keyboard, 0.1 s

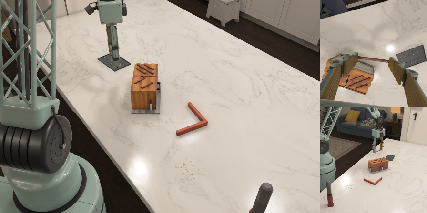R -188 652 1089, -2 100 2, -23 -3 97, 98. Base. Camera 822, 0 65 76, 100 0 0

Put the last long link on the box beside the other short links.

> d16 f1 s14 e8 x5
